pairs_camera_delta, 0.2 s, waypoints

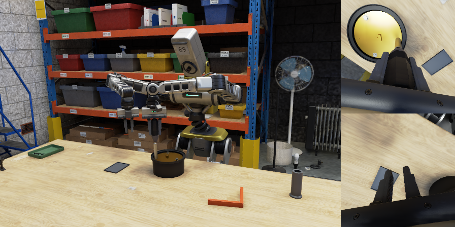R -222 90 1572, 3 97 23, 98 -8 20, 19. L -74 89 1380, 3 97 22, -100 4 -8, 34. Base. Camera 602, -3 -97 -23

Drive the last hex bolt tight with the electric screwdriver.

R: position x=-1 y=+1 z=-1 rotation rx=-0.8 ry=+0.2 rz=-0.3 | L: position x=+0 y=-5 z=-1 rotation rx=+0.2 ry=+0.1 rz=-0.1 grip=-10
